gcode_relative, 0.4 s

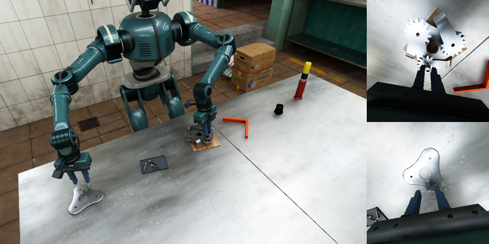R 539 -527 73, 0 0 -100, -38 -93 0, 34. L 553 36 74, 15 6 -99, -34 94 0, 15. Base. Camera 1256 -461 806, -70 37 -62, 49 87 -3

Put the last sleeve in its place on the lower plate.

T2 G91 G1 X0.1 Y-1.0 Z-4.0 A0.0 B0.0 C0.0 S0.0
